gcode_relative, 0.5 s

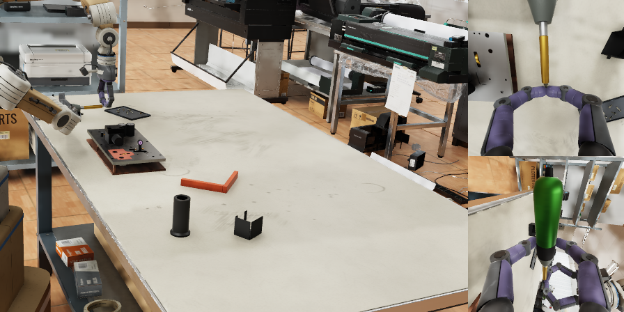R 307 114 850, -27 95 -15, -8 13 99, 27, tips 0 -22 145, 0 22 146. L 433 193 847, 0 0 -100, -50 86 0, 0, tips 0 7 130, 0 -6 130. Base. Camera 806 -1965 1457, 3 94 -33, 100 0 8

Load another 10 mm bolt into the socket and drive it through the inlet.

T1 G91 G1 X0.0 Y0.0 Z0.0 A0.0 B0.0 C0.0 S11.8
T2 G91 G1 X-1.0 Y-1.2 Z-0.7
